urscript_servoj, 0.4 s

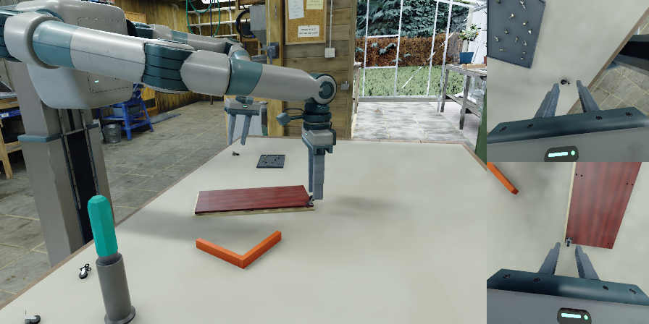R joints 79 7 -94 45 -95 79 -161, 772 -71 809, 0 0 -100, -36 93 0, 38. L joints 77 62 -100 123 -96 85 12, 406 336 823, -25 4 -97, -75 -64 16, 44. Torso joints 708. Base. Camera 882 -897 1156, -33 89 -30, 94 33 -5
servoj([1.3773, 0.1140, -1.6322, 0.7893, -1.6546, 1.3739, -2.8178]) # right
rq_move(179) # right
servoj([1.3469, 1.0781, -1.7416, 2.1493, -1.6703, 1.4761, 0.2027]) # left
rq_move(167) # left
set_torso([0.708])
set_base([0.000, 0.000, 0.0000])

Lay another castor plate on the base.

servoj([1.3800, 0.1143, -1.6303, 0.7859, -1.6518, 1.3778, -2.8228]) # right
servoj([1.2162, 1.5088, -1.6984, 2.3534, -1.8445, 0.9592, 0.3395]) # left
set_base([0.000, 0.000, -0.0003])
